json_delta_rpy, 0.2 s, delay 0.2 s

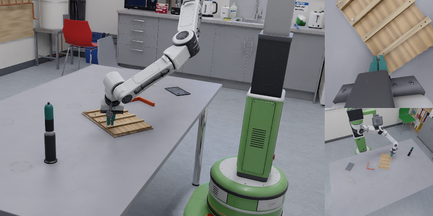R 523 428 52, 25 -35 -90, -87 -50 -5, 6. Base. Camera -172 1807 682, 30 -89 -34, -94 -34 7

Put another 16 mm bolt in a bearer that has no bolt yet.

{"arm": {"position": {"x": -1.3, "y": -0.4, "z": -3.0}, "grip": 0.05}}
